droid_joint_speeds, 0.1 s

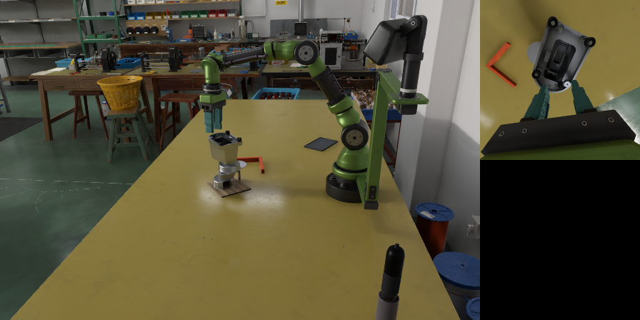R joints 8 27 7 74 -27 92 -10, 481 -11 227, 2 6 -100, 33 94 7, 44. Camera 173 1244 648, 16 -91 -39, -99 -16 -4

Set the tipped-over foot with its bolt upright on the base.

[-0.01, -0.01, 0.00, 0.02, 0.01, -0.02, 0.02, 0.53]
